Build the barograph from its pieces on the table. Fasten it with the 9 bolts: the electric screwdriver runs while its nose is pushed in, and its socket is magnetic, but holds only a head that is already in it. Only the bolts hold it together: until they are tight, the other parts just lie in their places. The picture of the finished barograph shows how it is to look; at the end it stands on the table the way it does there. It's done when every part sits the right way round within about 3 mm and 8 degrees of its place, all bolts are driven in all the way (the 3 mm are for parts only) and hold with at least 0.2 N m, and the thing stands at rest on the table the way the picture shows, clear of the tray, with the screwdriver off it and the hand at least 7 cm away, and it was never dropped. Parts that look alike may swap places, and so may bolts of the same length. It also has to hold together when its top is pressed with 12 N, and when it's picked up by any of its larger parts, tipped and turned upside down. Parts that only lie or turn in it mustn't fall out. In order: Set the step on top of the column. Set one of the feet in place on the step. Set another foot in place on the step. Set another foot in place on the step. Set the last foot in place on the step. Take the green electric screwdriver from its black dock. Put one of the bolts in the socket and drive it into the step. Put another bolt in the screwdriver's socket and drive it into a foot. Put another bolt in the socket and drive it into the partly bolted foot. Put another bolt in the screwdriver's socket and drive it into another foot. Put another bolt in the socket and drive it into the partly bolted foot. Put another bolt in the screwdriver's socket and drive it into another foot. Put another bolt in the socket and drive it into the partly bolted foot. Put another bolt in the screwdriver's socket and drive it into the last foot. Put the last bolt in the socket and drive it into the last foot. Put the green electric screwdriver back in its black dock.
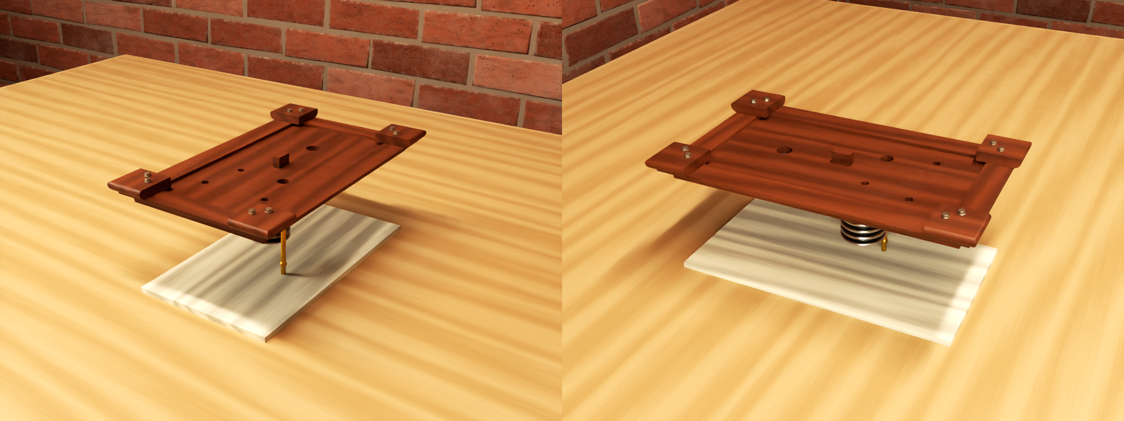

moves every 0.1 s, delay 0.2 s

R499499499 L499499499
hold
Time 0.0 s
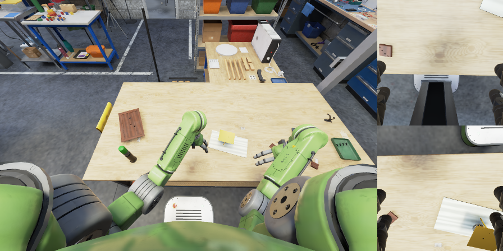C557 R603664304500600500400500501126t518426647i518574647m482574647r482426647e552619249 L504663321500600500600500499126t518574647i518426647m482426647r482574647e461627263

hold
hold
hold
hold
hold
hold
hold
hold
hold
hold
L499500499
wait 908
R499499500
R497499502
R493499509
R489499517
R485499526
R481499533
R478499537
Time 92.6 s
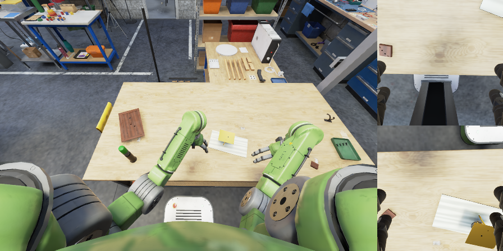C557 R599664312500600499400500501126t518426647i518574647m482574647r482426647e554619253 L504663321500600500600500499126t518574647i518426647m482426647r482574647e461627263

R477499538
R480499532
R484499523
R490499514
R495499506
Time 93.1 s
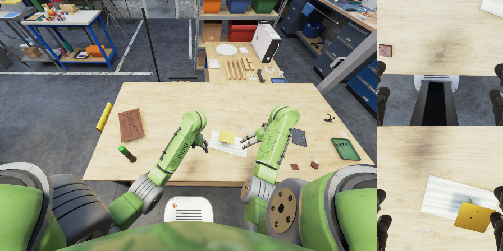C557 R589664329500600499400500501126t518426647i518574647m482574647r482426647e556620263 L504663321500600500600500499126t518574647i518426647m482426647r482574647e461627262

R497499501
hold
hold
hold
hold
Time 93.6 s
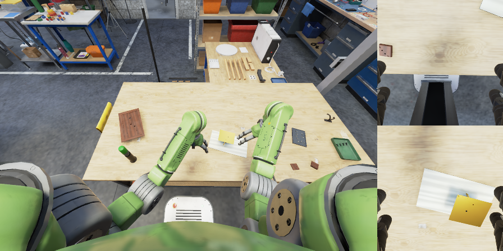C557 R587664332500600500400500501126t518426647i518574647m482574647r482426647e556620264 L504663321500600500600500499126t518574647i518426647m482426647r482574647e461627262

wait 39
R500500499
R502501498499498498500
R505504495498496496500
R510507493497494494500
R514510490495491492500
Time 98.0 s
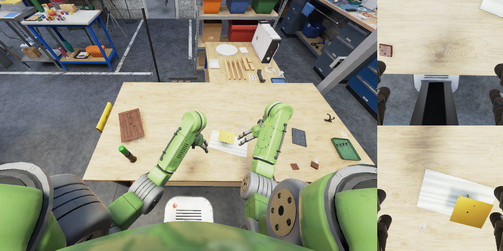C557 R589665331503600498400503498126t518426647i518574647m482574647r482426647e556620264 L504663321500600500600500499126t518574647i518426647m482426647r482574647e461627262

R518512488493488489500
R522513486491486487500
R525512484489482485500
R528512482486479484500
R531510482483476482500e495501494
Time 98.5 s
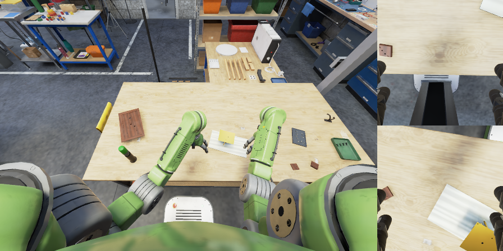C557 R601671325525596487406521472126t518426647i518574647m482574647r482426647e555622262 L504663321500600500600500499126t518574647i518426647m482426647r482574647e461627262

R533507483480472481500
R533502486477470480500
R533498490474468479500
R531493497472465479500
R526489505471464478500e494503489
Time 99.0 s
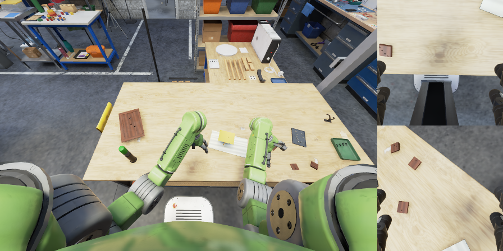C557 R622674317570568477451522415126t518426647i518574647m482574647r482426647e553624259 L504664321500600500600500499126t518574647i518426647m482426647r482574647e461627262

R520484516471464477500
R512480527472464476500
R503477537476464475500
R492476546480464475500
R481473553485464476500
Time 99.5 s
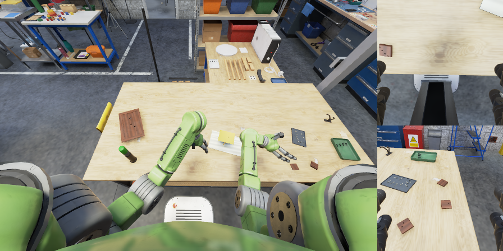C557 R630663332596526511516479404126t518426647i518574647m482574647r482426647e550627254 L504664321500600500600500499126t518574647i518426647m482426647r482574647e461627262

R470471557490463478500
R459470558494463480500
R448472555497463482500
R439475550498463485500
R432481543496463486500
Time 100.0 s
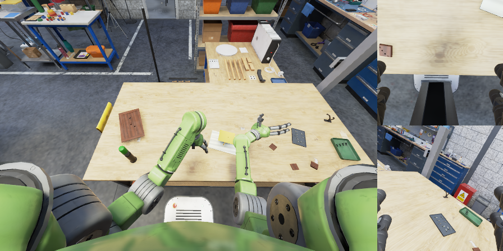C557 R609648364573498568558450436126t518426647i518574647m482574647r482426647e548629249 L504664321500600500600500499126t518574647i518426647m482426647r482574647e461627262

R428489535493463487500
R428497527491464488500
R430505519488467488500
R436511513485470488500
R445515509484472488500
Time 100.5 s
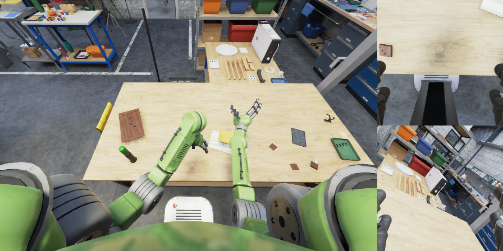C557 R574646381523500597570430483126t518426647i518574647m482574647r482426647e547631245 L504664321500600500600500499126t518574647i518426647m482426647r482574647e461627262

R455517506483475488500e501508508
R465518505482477488500
R476518504482479488500e503502519
R485516502483481487500
R493514501483483487500e506499525
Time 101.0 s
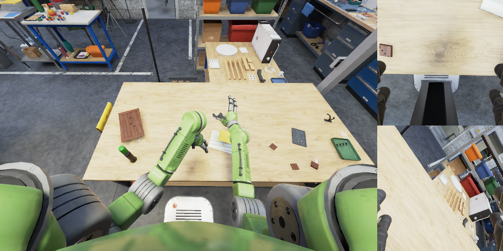C557 R550657385481535592544420540126t518426647i518574647m482574647r482426647e548632250 L504663321500600500600500499126t518574647i518426647m482426647r482574647e461626262

R499510499483484487500
R505509496484485487500e507495527
R510506494485485486500
R513505491484486486500e508494526
R517502490485488487500
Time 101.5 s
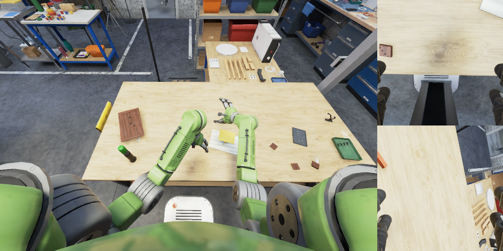C557 R551663383470566569508429570126t518426647i518574647m482574647r482426647e552629263 L504661321500600500600500499126t518574647i518426647m482426647r482574647e461625262

R520501488486489487500e509492524
R522498487486489487500
R524496486486490487500e509492522
R525494487488491488500 Le500497500
R526493487489492489500e508492518
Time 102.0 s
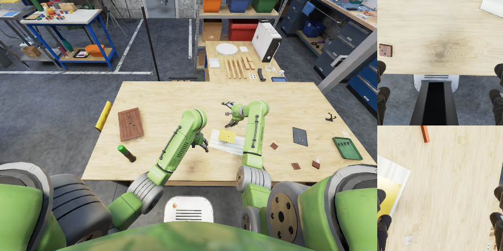C557 R562662376476585546480449584126t518426647i518574647m482574647r482426647e556624274 L504660321500600500600500499126t518574647i518426647m482426647r482574647e461624262

R525491487489493489500
R524492487490494489500
R523489488491495490500e506493513
R521490489492495492500
R518490491493496493500
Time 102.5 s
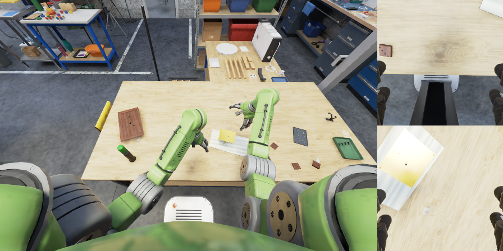C557 R578657368490596525459473587126t518426647i518574647m482574647r482426647e560619281 L504659321500600500600500499126t518574647i518426647m482426647r482574647e461623262

R516491492494497493500
R513492492495497494500e503497508
R510493494496498496500
R507495495497499497500
R504496497498499498500
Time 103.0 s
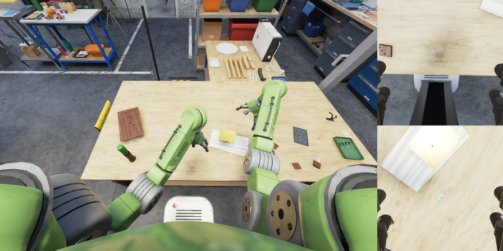C557 R586653364499599516453485587126t518426647i518574647m482574647r482426647e562615285 L504659321500600500600500499126t518574647i518426647m482426647r482574647e461623262

hold
hold
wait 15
L498500500
L496500502501499501500
L492501506503497503500
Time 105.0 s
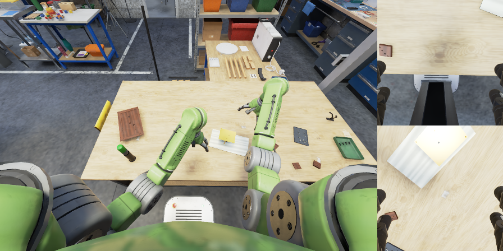C557 R587652364500599514452487587126t518426647i518574647m482574647r482426647e562614286 L504659321500600500600500499126t518574647i518426647m482426647r482574647e461623262

L487502511505496504500
L483503516506494506500
L478503521507493507500e500500504
L474502524509492509500
L469501527511490510500
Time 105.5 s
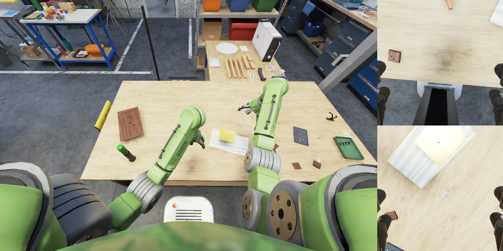C557 R587652364500599514452487587126t518426647i518574647m482574647r482426647e562615286 L496660329490599508599509508126t518574647i518426647m482426647r482574647e461624264

L465500531514489511500e499502503
L461497534516489512500
L458494536517489513500
L455491538519488514500e498502506
L453486540521488514500
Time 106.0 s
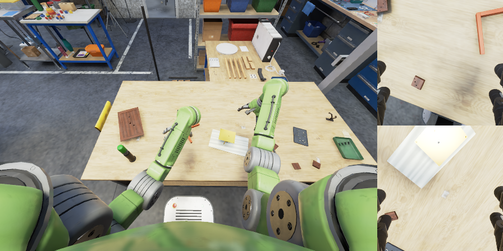C557 R587653364500599514452487587126t518426647i518574647m482574647r482426647e562615285 L478661346469592525593523530126t518574647i518426647m482426647r482574647e460626266

L452482541523490515500
L453478541525492515500e497504505
Re501504502 L455473540526493515500
L457469539527495514500e496503506
L461467539527498514500
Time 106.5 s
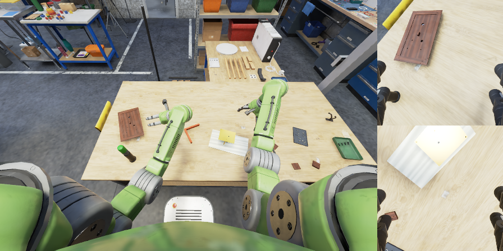C557 R587654364500599514452487587126t518426647i518574647m482574647r482426647e562616285 L452652369441564548577528558126t518574647i518426647m482426647r482574647e459629270

L467464539528502513500
L473467537527506513500
L480468536525509512500e493503506
Re501503502 L487472535522513510500
L494477534519516508500e492503507
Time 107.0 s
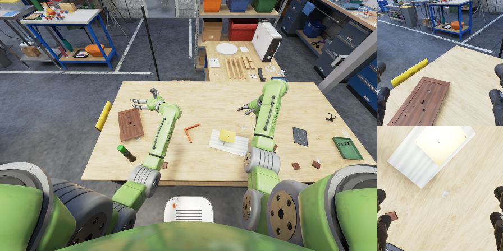C557 R587654364500599514452487587126t518426647i518574647m482574647r482426647e562615285 L433633392431519570572513568126t518574647i518426647m482426647r482574647e456630274

L499484532516519507500
R500498499 L505492530512522505500
L509506527507524503500
L511514525503525501500e489501507
L513525520497525499500
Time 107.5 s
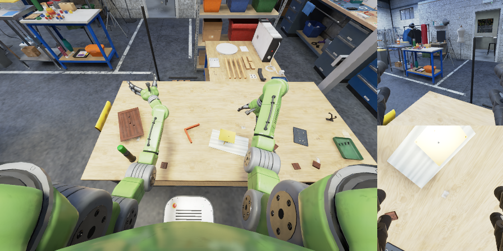C557 R587653364500599514452487587126t518426647i518574647m482574647r482426647e562615285 L433623411456489589589505544126t518574647i518426647m482426647r482574647e451631278

L513536515492525497500
L511543509488524495500
L508546504484522493500e488497508
L505542500481519492500e488497510
L502534498479516491500
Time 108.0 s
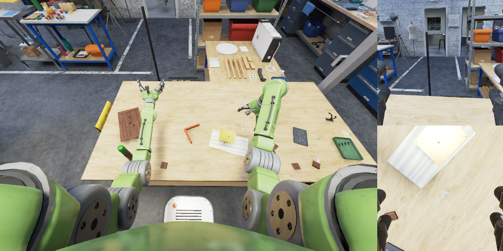C557 R587653363500599514452487587126t518426647i518574647m482574647r482426647e562615285 L441641421499500600600502501126t518574647i518426647m482426647r482574647e446632281

L498521498479513490500e487491516
L493509498479510489500
L487503497479506490500e486487520
L481499495478502492500
L475501492477499494500e486486519
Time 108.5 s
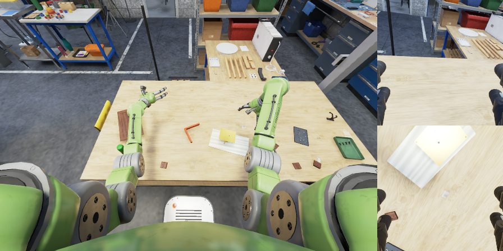C557 R588651363500599514452487587126t518426647i518574647m482574647r482426647e563614285 L440653420527537589595477480126t518574647i518426647m482426647r482574647e439625289

Re500498501 L471499489477496496500
L468500485478493497500e487486515
Re500498500 L465498484479491498500
L464501481479490499500e488490513
Re500497501 L464493482482489501500
